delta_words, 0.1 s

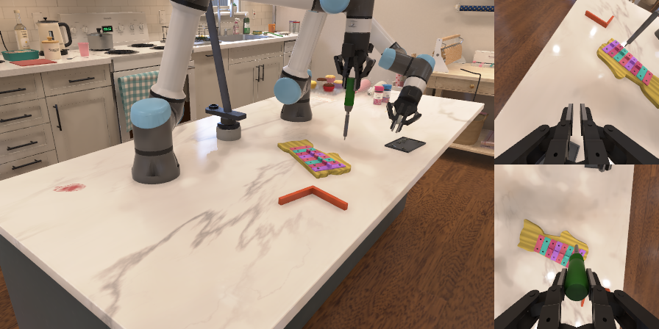R 331 236 1216, -1 100 0, 73 0 -69, 29. L 547 414 1335, -45 71 -54, -88 -26 39, 10. Camera 516, 0 39 92, 100 -1 0

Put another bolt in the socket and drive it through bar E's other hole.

R left 45 down 4 near 14 tipaway 0 close 29 L right 10 down 1 away 10 tipaway 7 ccw 6 tipright 1
